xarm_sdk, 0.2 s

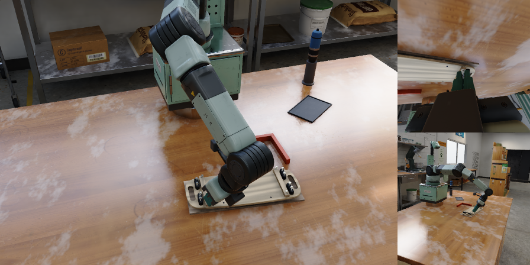R 507 -117 814, -48 -19 -86, 37 -93 0, 6. Camera 1178 -361 1541, -77 24 -59, 30 95 0
arm.set_servo_cartesian([506.9, -116.5, 813.6, 180.0, 30.8, 21.5])
arm.set_gripper_position(55)

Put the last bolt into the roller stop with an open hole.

arm.set_servo_cartesian([506.0, -116.3, 808.3, 180.2, 30.7, 21.9])
arm.set_gripper_position(31)
